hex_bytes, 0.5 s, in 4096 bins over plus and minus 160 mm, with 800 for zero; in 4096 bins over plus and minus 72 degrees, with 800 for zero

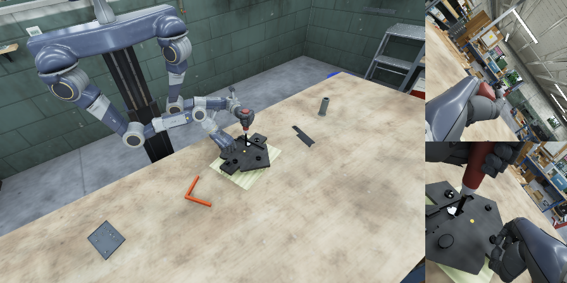R -17 724 694, 0 100 1, 87 1 -50, 1, tips 18 35 107, 19 59 108, 6 43 74, -10 41 65, -21 39 60. L 60 571 716, -34 -11 -93, -94 10 33, 0, tips 37 -65 102, 20 -34 73, 5 -33 72, -8 -29 67, -21 -29 66. Base. Camera 829, -8 68 73, 99 12 0

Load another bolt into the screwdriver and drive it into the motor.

800800800800800800FF28008008008008008008008008008008008008008008007D980580880381D801FE9800800800800800800800800800800800800800800800800800800
